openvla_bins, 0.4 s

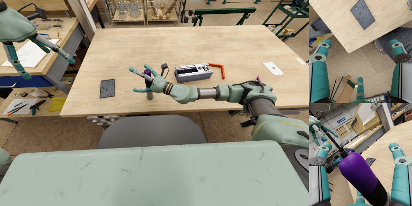R -82 -137 523, -89 -41 19, 18 6 98, 142, tips 0 -82 146, 71 41 147, -71 41 147. L -391 -154 380, 0 49 87, 100 -4 2, 142, tips 0 82 147, 71 -41 147, -71 -41 147. Base. Camera 561, 0 -49 -87

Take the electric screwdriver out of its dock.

123 125 129 128 128 128 255 128 128 128 128 128 128 128 128 128 128 128 128 128 128 128 255 128 128 128 128 128 128 128 128 128 128 128 128
